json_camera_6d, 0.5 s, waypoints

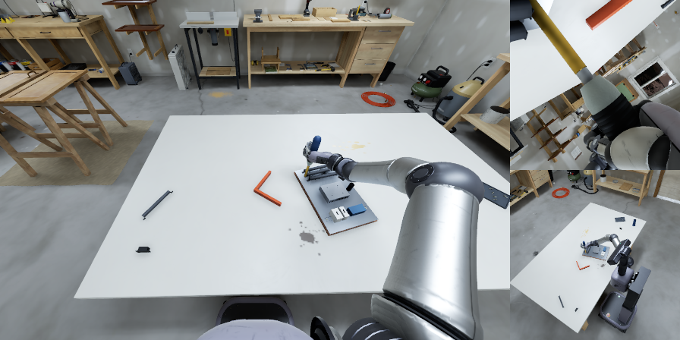R 236 -96 733, -2 -71 71, -99 13 10, 0, tips 14 56 98, 18 60 104, 4 31 101, -10 44 101. Base. Head 0 50. Camera 1409, 0 -65 -76
{"arm": {"position": [0.236, -0.096, 0.733], "rotation": [0.158, 0.696, 0.700, -0.987, 0.126, 0.098], "gripper": 0.000, "thumb": [0.014, 0.056, 0.098], "index": [0.018, 0.060, 0.104], "middle": [0.004, 0.031, 0.101], "ring": [-0.010, 0.044, 0.101]}, "base": [0.000, 0.000, 0.000], "head": [-0.001, 0.866]}

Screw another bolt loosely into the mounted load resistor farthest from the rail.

{"arm": {"position": [0.237, -0.093, 0.735], "rotation": [0.161, 0.693, 0.703, -0.987, 0.127, 0.101], "gripper": 0.000, "thumb": [0.016, 0.066, 0.092], "index": [0.018, 0.052, 0.103], "middle": [0.004, 0.030, 0.100], "ring": [-0.010, 0.044, 0.101]}, "base": [0.000, 0.000, 0.000], "head": [0.000, 0.866]}
